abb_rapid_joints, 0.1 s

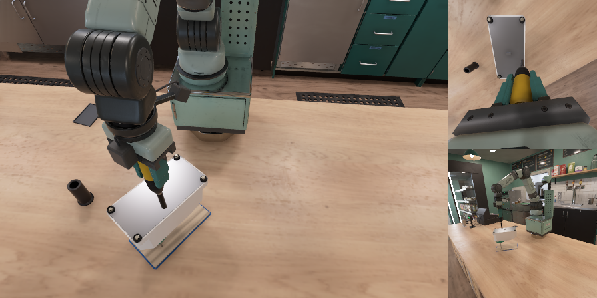R joints 0 22 -4 97 2 60 23, 473 -50 355, 0 0 -100, 45 90 0, 32. Camera 726 97 756, -62 -5 -78, -8 100 1
MoveAbsJ [-0.5,22.2,-3.8,97.3,1.6,60.2,22.6], vmax, fine, tool0;
g_MoveTo 32.0;

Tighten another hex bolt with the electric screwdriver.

MoveAbsJ [-3.9,16.2,-3.0,105.2,1.1,58.5,26.8], vmax, fine, tool0;
g_MoveTo 0.0;
